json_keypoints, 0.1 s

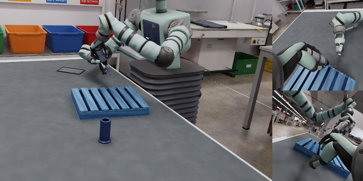R 415 79 89, -33 58 -74, 13 81 57, 28, tips 13 11 91, 13 68 92, 5 37 62. L 488 170 206, -47 -13 -87, -73 60 31, 26, tips 12 -18 104, 21 -56 105, 6 -57 105. Base. Camera 1025 1486 567, -46 -82 -35, -88 46 9
{"right": {"points": [454.9, 10.0, 178.5, 411.5, 59.7, 75.4, 417.9, 98.9, 103.0], "thumb": [13.1, 11.3, 91.1], "index": [12.8, 67.8, 91.7], "middle": [5.1, 36.6, 62.4]}, "left": {"points": [545.1, 185.0, 310.6, 471.7, 183.5, 213.0, 505.2, 156.0, 198.9], "thumb": [12.3, -18.3, 104.3], "index": [20.6, -56.0, 105.3], "middle": [5.6, -57.0, 105.0]}, "base": [0.0, 0.0, 0.000]}

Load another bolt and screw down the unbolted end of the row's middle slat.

{"right": {"points": [467.8, 30.8, 181.6, 417.5, 84.9, 83.9, 430.9, 123.5, 110.6], "thumb": [12.6, 11.3, 91.6], "index": [12.6, 67.8, 91.8], "middle": [5.1, 36.1, 62.6]}, "left": {"points": [528.0, 215.9, 317.9, 473.7, 214.6, 209.8, 496.1, 194.8, 203.2], "thumb": [16.1, -43.3, 96.3], "index": [18.3, -43.0, 101.2], "middle": [4.8, -44.4, 99.8]}}
